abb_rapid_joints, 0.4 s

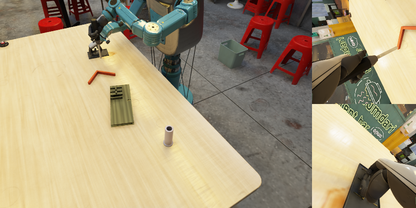R joints 33 20 -34 99 -1 -83 54, 554 -202 -2, 3 -1 -100, 94 -34 3, 0, tips 18 39 105, 19 52 107, 7 44 66. L joints 90 23 -73 104 24 -96 -1, 616 130 291, 52 68 -51, -73 67 15, 0, tips 65 -96 79, 21 -37 81, 5 -34 71. Torso joints 255. Base. Camera 839 1181 833, -36 -61 -71, -87 50 1
T_ROB_R: MoveAbsJ [32.9,20.4,-34.1,98.8,-1.4,-83.1,54.0], vmax, fine, tool0;
T_ROB_R: g_MoveTo 0.0;
T_ROB_R: Set_thumb [17.7,39.3,105.4];
T_ROB_R: Set_index [19.1,51.9,107.2];
T_ROB_R: Set_middle [6.5,44.2,65.6];
T_ROB_L: MoveAbsJ [90.4,22.8,-73.5,104.1,24.2,-96.2,-0.5], vmax, fine, tool0;
T_ROB_L: g_MoveTo 0.0;
T_ROB_L: Set_thumb [64.8,-96.1,79.1];
T_ROB_L: Set_index [21.1,-37.3,80.7];
T_ROB_L: Set_middle [5.3,-34.3,71.0];
Set_torso [255.2];
Set_base [0.0,0.0,0.0];

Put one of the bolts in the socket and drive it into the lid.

T_ROB_R: MoveAbsJ [33.5,20.6,-33.6,100.1,-0.7,-84.9,53.3], vmax, fine, tool0;
T_ROB_R: Set_thumb [17.7,41.9,104.7];
T_ROB_R: Set_index [19.1,49.9,105.9];
T_ROB_R: Set_middle [6.5,44.2,65.5];
T_ROB_L: MoveAbsJ [90.4,22.8,-73.3,104.1,24.4,-96.2,-0.5], vmax, fine, tool0;
T_ROB_L: Set_thumb [64.7,-95.6,79.9];
T_ROB_L: Set_index [21.8,-37.0,73.3];
T_ROB_L: Set_middle [5.4,-37.0,63.3];
Set_base [0.1,0.0,0.0];
